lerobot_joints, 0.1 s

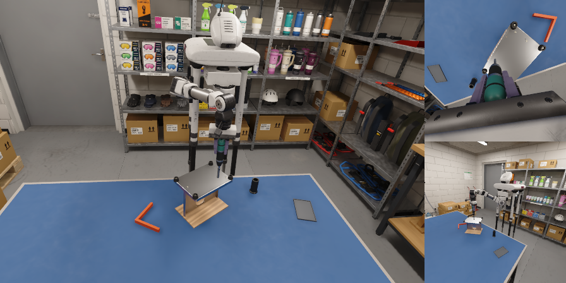R joints 59 113 -85 89 -67 95 43, 758 -100 1137, 0 0 -100, -18 -98 0, 32. Torso joints 689. Base. Camera 1636 -299 1700, -85 16 -50, 14 99 7
{"j1.pos": 59.0, "j2.pos": 113.4, "j3.pos": -84.8, "j4.pos": 89.4, "j5.pos": -66.5, "j6.pos": 95.2, "j7.pos": 43.1, "grip.pos": 29, "t1.pos": 688.6, "forward.pos": 0.0, "left.pos": 0.0, "turn_left.pos": 0.0}

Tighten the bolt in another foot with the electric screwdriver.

{"j1.pos": 57.0, "j2.pos": 113.3, "j3.pos": -88.4, "j4.pos": 79.1, "j5.pos": -67.7, "j6.pos": 95.6, "j7.pos": 47.7, "grip.pos": 1, "t1.pos": 688.7, "forward.pos": 0.0, "left.pos": 0.1, "turn_left.pos": 0.0}
